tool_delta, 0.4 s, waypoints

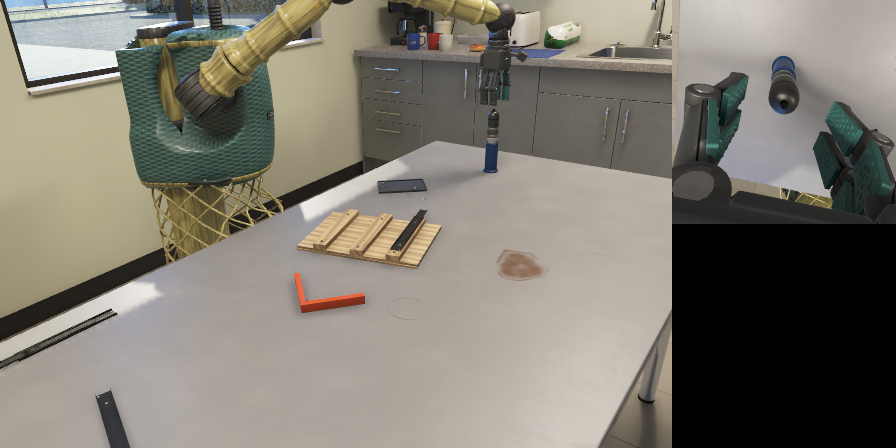R 472 374 1672, 0 100 -1, -66 -1 -75, 70. Base. Camera 1374, -3 42 91, 100 6 0

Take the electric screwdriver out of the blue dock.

R501499560500500500491 B500500500
